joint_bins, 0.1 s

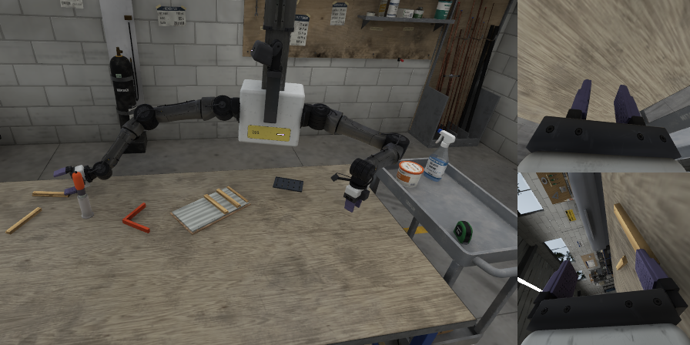R joints 40 82 -76 62 -13 -42 41, 408 -897 71, 44 -88 -18, -8 16 -98, 93. L joints 72 68 -73 112 84 -93 90, 466 369 139, 0 0 -100, -73 68 0, 39. Torso joints 240. Base. Camera 1576 2 969, -84 -2 -54, -7 100 6

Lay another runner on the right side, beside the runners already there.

126 131 128 139 129 121 128 255 128 128 128 128 128 128 128 106 128 128 128 128
